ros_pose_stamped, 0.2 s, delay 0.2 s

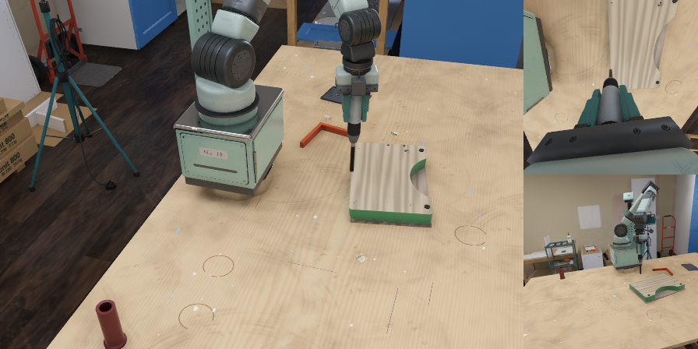R 318 7 1015, 0 -1 -100, 95 32 0, 32. Camera 557 -1236 1749, -30 76 -58, 94 34 -5
pose: {position: {x: 0.3181, y: 0.0065, z: 1.0145}, orientation: {x: 0.582, y: 0.813, z: -0.002, w: 0.002}}
gripper: {position: 0.0318}

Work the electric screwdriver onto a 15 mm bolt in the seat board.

pose: {position: {x: 0.3699, y: 0.0977, z: 1.0086}, orientation: {x: 0.558, y: 0.830, z: 0.000, w: 0.005}}
gripper: {position: 0.0000}
